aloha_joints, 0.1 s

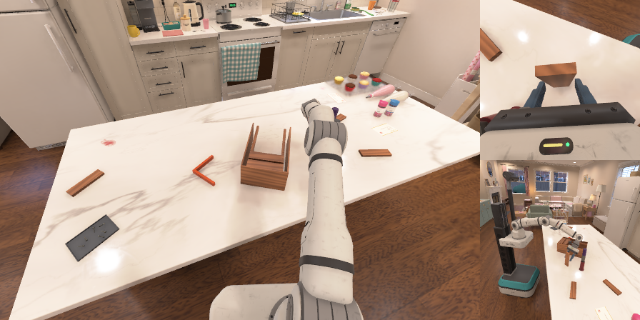R joints 14 69 45 -31 84 124, 698 -276 79, -37 -44 -82, -76 65 0, 57. Torso joints 455. Base. Head -2 45. Camera 6 148 730, 71 -2 -70, -3 -100 0
[0.242, 1.199, 0.783, -0.547, 1.472, 2.172, 0.52, 0.455, 0.000, 0.000, 0.000, -0.030, 0.777]

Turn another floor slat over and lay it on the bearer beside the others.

[0.249, 1.181, 0.810, -0.530, 1.445, 2.171, 0.52, 0.455, 0.000, 0.000, 0.000, -0.030, 0.777]
